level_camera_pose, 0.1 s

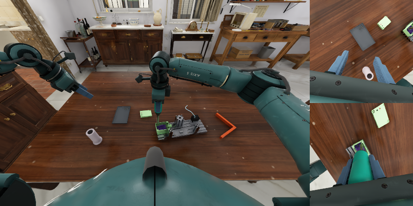R 17 356 333, 0 100 0, 10 0 100, 36. L -314 302 370, 30 91 30, 71 0 -71, 60. Base. Head 0 45. Camera 560, 0 71 71, 100 0 0
R504589333500600500510500600036 L422575342530591530571500429060 B500500500 E500500

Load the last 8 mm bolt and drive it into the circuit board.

R504589333500600500510500600000
